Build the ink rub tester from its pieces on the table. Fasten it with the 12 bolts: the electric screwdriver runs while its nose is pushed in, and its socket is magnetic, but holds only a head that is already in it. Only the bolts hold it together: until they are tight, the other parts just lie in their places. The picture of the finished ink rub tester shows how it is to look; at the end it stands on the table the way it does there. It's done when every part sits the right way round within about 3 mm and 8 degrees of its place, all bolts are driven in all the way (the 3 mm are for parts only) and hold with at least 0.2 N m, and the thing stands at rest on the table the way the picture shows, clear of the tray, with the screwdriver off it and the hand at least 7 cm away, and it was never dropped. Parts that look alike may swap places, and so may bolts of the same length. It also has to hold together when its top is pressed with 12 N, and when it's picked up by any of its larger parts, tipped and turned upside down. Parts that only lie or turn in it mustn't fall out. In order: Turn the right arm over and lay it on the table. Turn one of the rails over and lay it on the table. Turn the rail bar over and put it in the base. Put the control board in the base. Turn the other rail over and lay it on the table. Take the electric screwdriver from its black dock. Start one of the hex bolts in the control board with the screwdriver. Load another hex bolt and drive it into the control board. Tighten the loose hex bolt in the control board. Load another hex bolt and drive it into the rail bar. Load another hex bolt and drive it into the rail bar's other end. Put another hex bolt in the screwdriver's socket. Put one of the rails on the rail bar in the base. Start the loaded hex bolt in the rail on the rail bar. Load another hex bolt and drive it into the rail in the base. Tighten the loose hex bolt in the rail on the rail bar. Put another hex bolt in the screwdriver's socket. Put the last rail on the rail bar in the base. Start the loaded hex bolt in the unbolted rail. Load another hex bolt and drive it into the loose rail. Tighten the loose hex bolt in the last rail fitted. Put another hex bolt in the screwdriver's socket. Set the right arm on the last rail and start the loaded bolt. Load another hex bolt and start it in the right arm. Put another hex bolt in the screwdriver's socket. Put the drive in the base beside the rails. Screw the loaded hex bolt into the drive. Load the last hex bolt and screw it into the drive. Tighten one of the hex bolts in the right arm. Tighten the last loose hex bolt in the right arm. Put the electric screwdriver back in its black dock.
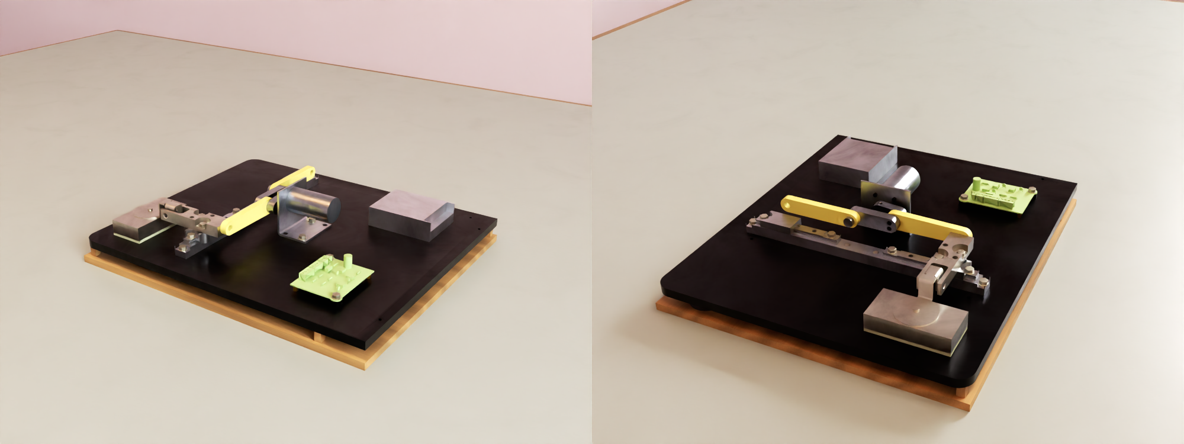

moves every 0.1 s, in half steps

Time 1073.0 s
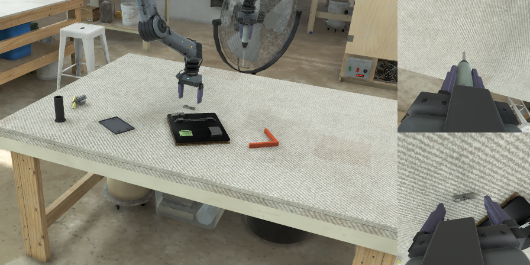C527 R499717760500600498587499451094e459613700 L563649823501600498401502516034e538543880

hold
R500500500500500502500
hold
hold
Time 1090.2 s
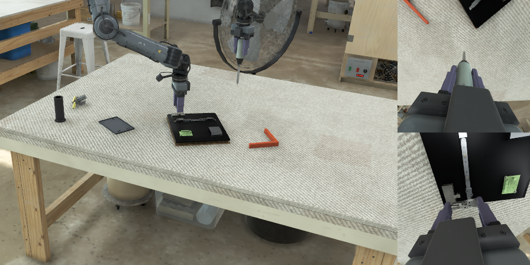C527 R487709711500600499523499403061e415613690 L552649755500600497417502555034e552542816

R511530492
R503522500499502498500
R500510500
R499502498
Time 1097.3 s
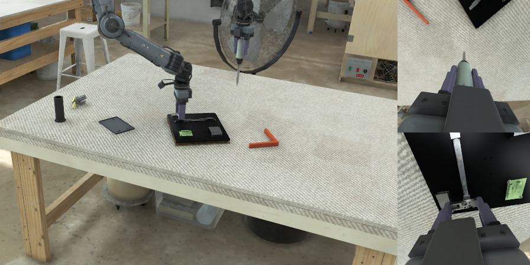C527 R489716710499600499520499402061e419612691 L552649755500600497417502555034e552542816

hold
hold
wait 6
R502502499
R502498499
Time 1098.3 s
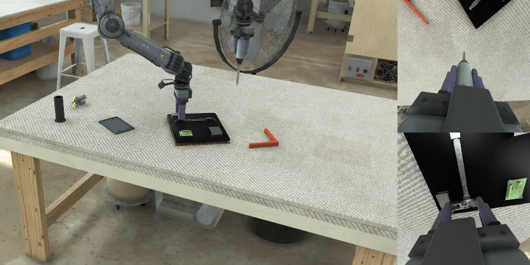C527 R489716710499600499520499402061e419612691 L552649755500600497417502555034e552542816

R502494499
R500492500
hold
hold
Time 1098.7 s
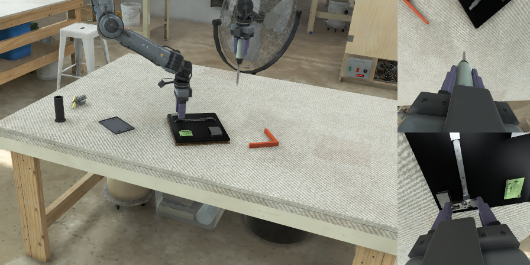C527 R489715710500600499520499402061e418612691 L552649755500600497417502555034e552542816

hold
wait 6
R500502500
R500504500
R500506500
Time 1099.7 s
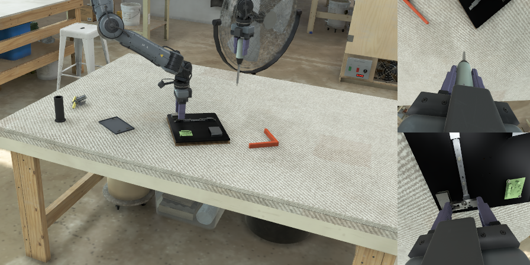C527 R489715710499600499520499402061e419612691 L552649755500600497417502555034e552542816

R502506499
R502506499
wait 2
R500504500
hold
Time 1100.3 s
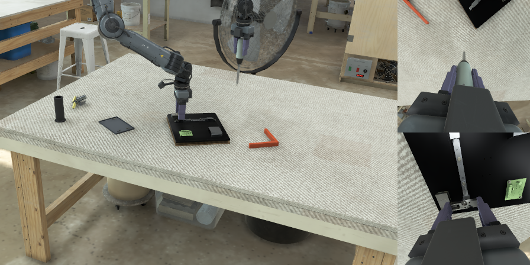C527 R489716710499600499520499402061e419612691 L552649755500600497417502555034e552542816

hold
hold
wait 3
R500502500
R499498498
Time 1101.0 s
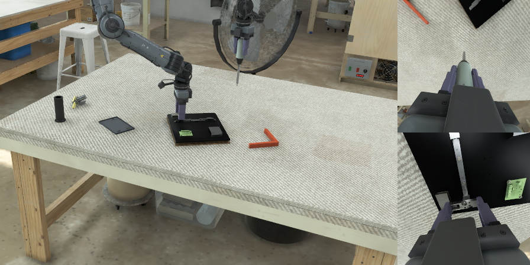C527 R489716710499600499520499402061e419612691 L552649755500600497417502555034e552542816

R499494498
R500492497
R502494499
hold
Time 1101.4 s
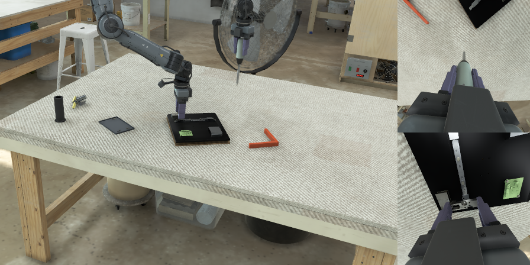C527 R489714709500600499520499402061e418612691 L552649755500600497417502555034e552542816

hold
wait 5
R500502500
R501504502
R501504502
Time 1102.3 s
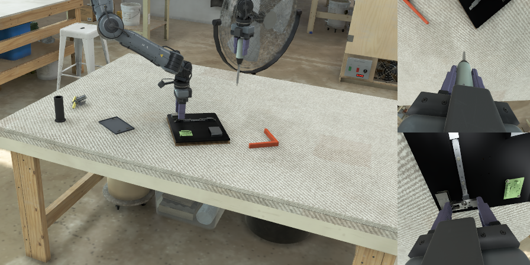C527 R489715709499600499520499402061e419612691 L552649755500600497417502555034e552542816

R501504502
R500506500
R500506500
hold
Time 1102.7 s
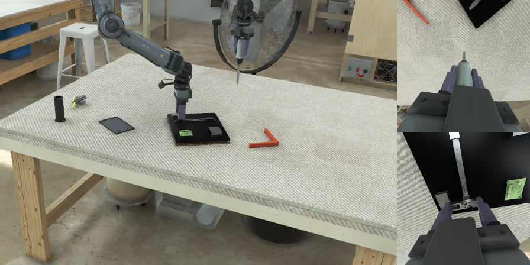C527 R489716710500600499520499402061e419612691 L552649755500600497417502555034e552542816

hold
hold
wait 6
R500502500
R500498500
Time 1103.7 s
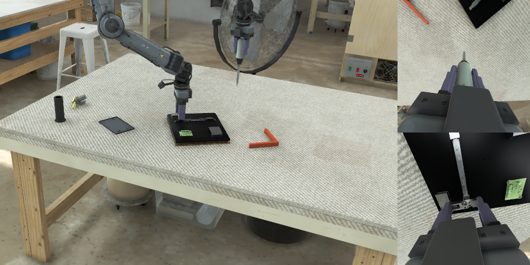C527 R489716710499600499520499402061e419612691 L552649755500600497417502555034e552542816

R501494502
R503492500
hold
hold
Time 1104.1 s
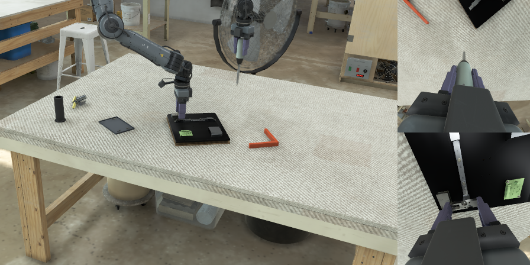C527 R489715710500600499520499402061e419612691 L552649755500600497417502555034e552542816

hold
hold
hold
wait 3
R501500502
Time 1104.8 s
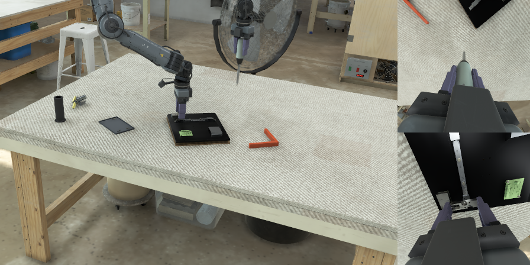C527 R489715710500600499520499402061e419612691 L552649755500600497417502555034e552542816

R501504502
R501506502
R501506502
hold
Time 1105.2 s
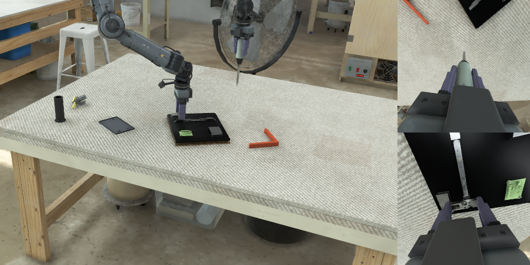C527 R489715710499600499520499402061e419612691 L552649754500600497417502555034e552542816

R501506502
hold
hold
hold
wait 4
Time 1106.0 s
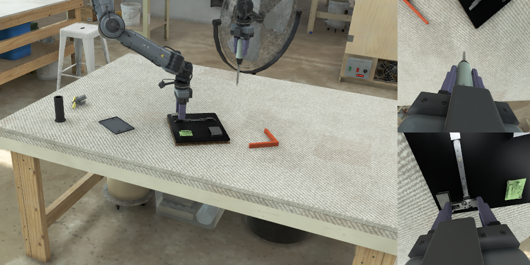C527 R489715710499600499520499402061e419612691 L552649754500600497417502555034e552542816

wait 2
R500502500
R500498500
R499496498
R497494500
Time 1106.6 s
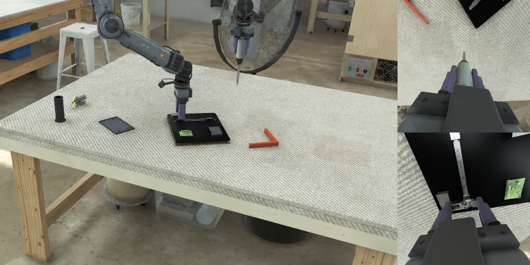C527 R489715710500600499520499402061e419612691 L552649755500600497417502555034e552542816

R497494500
hold
hold
hold
hold
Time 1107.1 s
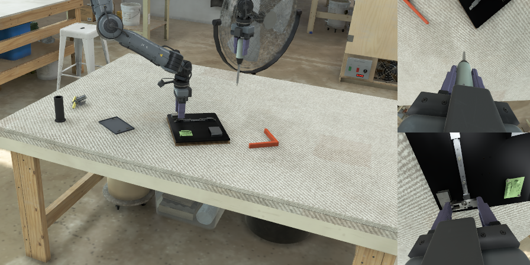C527 R488714710500600499520499402061e418612691 L552649755500600497417502555034e552542816

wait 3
R500504497
R500506497
R500506500
R500504500
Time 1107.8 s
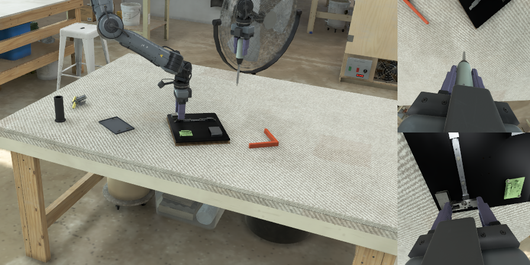C527 R488715709499600499520499402061e418612691 L552649755500600497417502555034e552542816

R500506500
hold
R500506500
hold
hold
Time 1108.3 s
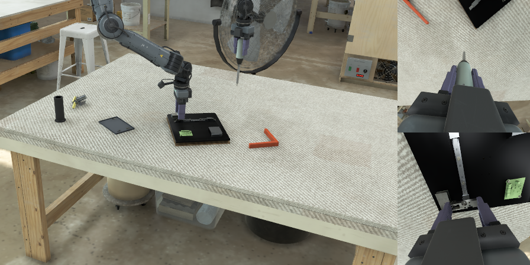C527 R488715709499600500520500402061e418612691 L552649755500600497417502555034e552542816

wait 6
R502504499
R503500500
R503498500
R504494502
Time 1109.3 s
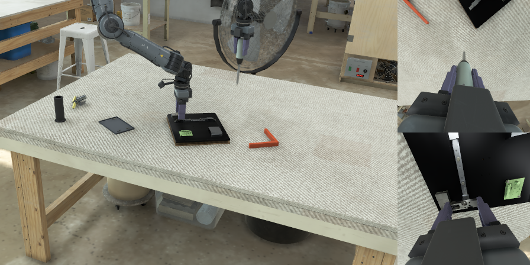C527 R489715709500600499520499402061e419612691 L552649755500600497417502555034e552542816

hold
R500498500
hold
hold
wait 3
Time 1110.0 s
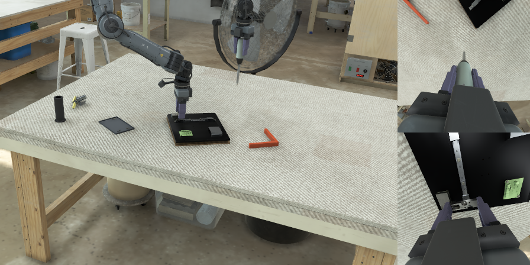C527 R489714709500600499520499402061e418612691 L552649755500600497417502555034e552542816

hold
R503502500
R501504502
R501506502
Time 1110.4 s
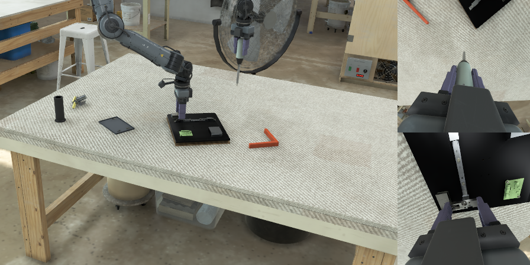C527 R489715709499600499520499402061e419612691 L552649755500600497417502555034e552542816

R500506500
R500506500
hold
hold
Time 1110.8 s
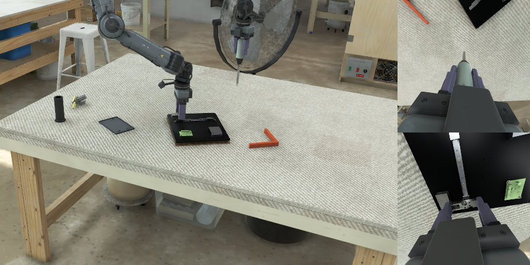C527 R489715710499600499520499402061e419612691 L552649755500600497417502555034e552542816

hold
R500506500
hold
hold
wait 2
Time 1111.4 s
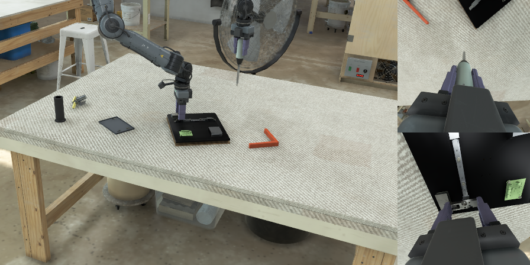C527 R489716709499600499520499402061e419612691 L552649754500600497417502555034e552542816

hold
hold
R498500501
R496496501
R496494501
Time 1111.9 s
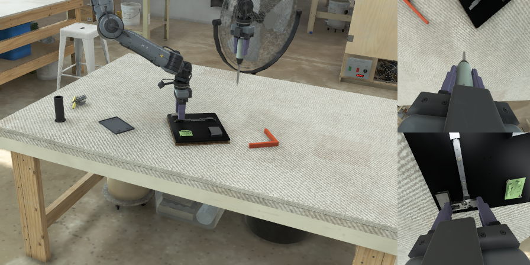C527 R488715710500600499520499402061e418612691 L552649755500600497417502555034e552542816

R496494498
R499496498
hold
hold
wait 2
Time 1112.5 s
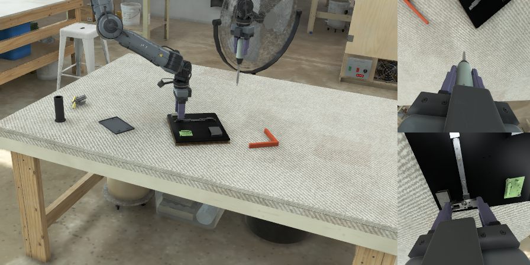C527 R488715710499600499520499402061e418612691 L552649755500600497417502555034e552542816

hold
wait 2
R502502499
R502504499
R503506500
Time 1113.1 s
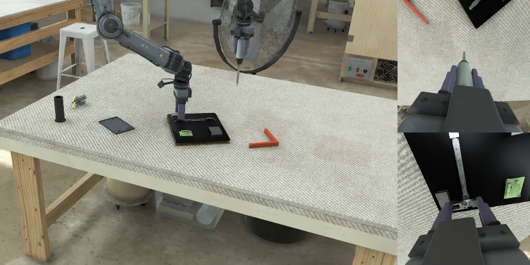C527 R488715709499600499520499402061e418612691 L552649755500600497417502555034e552542816

R502506499
R502508499
R502510499
hold
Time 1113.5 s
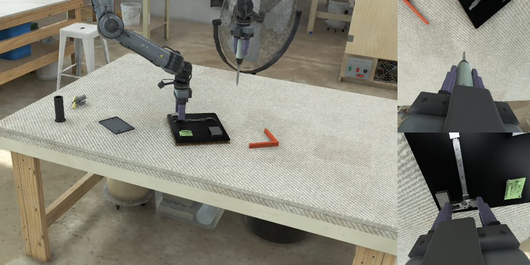C527 R488715709499600500521500402061e419612691 L552649755500600497417502555034e552542816

hold
hold
hold
hold
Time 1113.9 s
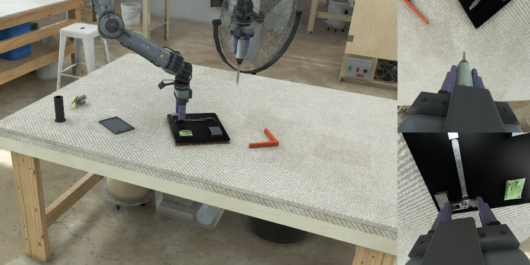C527 R489716709499600499520499402061e419612691 L552649755500600497417502555034e552542816

hold
hold
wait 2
R498506501
R500510503
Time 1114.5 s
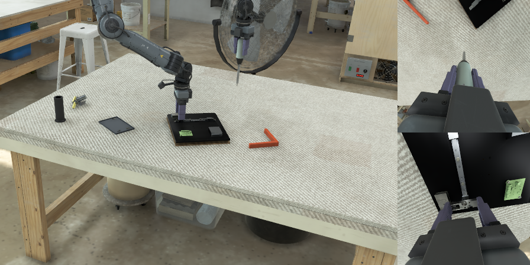C527 R489716709500600499520499402061e419612691 L552649755500600497417502555034e552542816

R500512503
R500514503
R500516503
hold
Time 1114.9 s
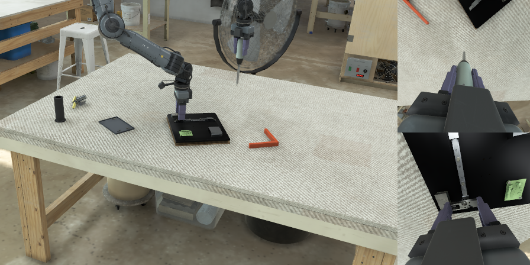C527 R489716709499600500521501402061e419612691 L552649754500600497417502555034e552542816

hold
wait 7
R500516503494502499500
R500518503493502498500
R500520503493504498500
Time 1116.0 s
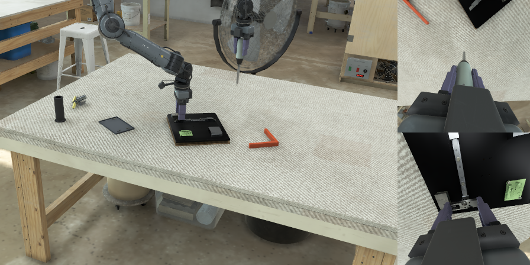C527 R489716709499600500521500402061e419612691 L552649754500600497417502555034e552542816

R500522503
R500524503
hold
hold
hold
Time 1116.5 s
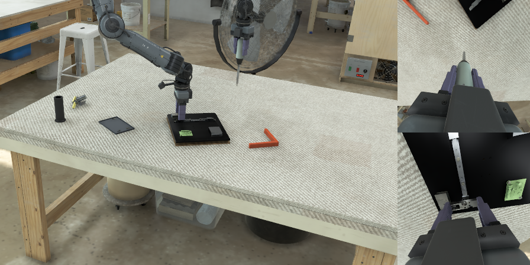C527 R489716709499600500521501402061e419612691 L552650754500600497417502555034e552542816

hold
hold
hold
hold
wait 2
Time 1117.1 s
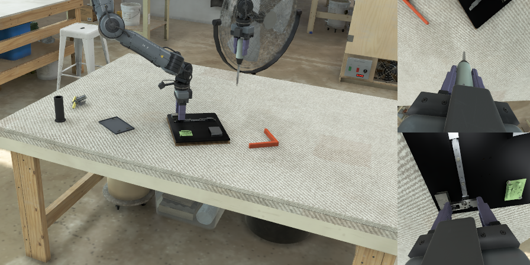C527 R489716709499600500521501402061e419612691 L552650754500600497417502555034e552542816

hold
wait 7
R500522503
R500518503
R500512500
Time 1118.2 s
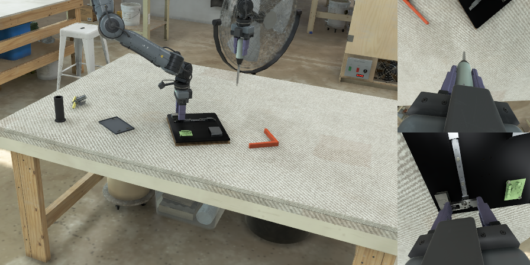C527 R489716709499600500520500402061e419612691 L552650754500600497417502555034e552542816

R501504502493502498500
R501500502
R502502503500500500500
R501506504
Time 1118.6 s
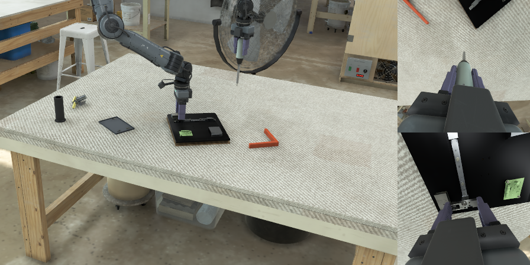C527 R489716709499600498520498402061e419612691 L552649754500600497417502555034e552542816

R502510506
R502514506
R502516503
R502518503
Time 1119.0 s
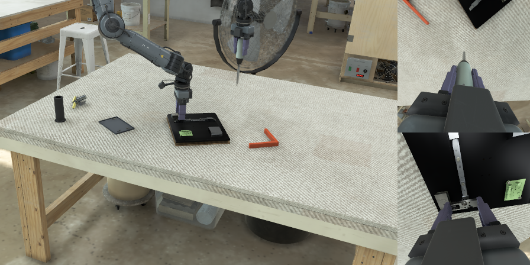C527 R489716709499600500521500402061e419612691 L552649754500600497417502555034e552542816

R501520502493504498500
R503522500490504497500
hold
hold
hold
